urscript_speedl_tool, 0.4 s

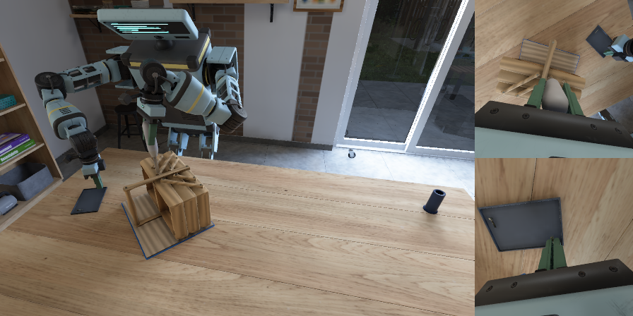R -578 675 838, 0 100 0, -28 0 96, 2. L -285 394 725, -20 97 -15, -60 0 80, 33. Base. Camera 1468, 0 54 84, 100 0 0

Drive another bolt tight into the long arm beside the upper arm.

speedl(in_tool([0.000, 0.000, 0.000, 0.00, 0.00, 0.00]), a=5) # right
rq_move(244) # right
speedl(in_tool([0.001, 0.000, 0.002, 0.00, 0.00, 0.00]), a=5) # left
rq_move(255) # left
set_base([0.000, 0.000, 0.000])
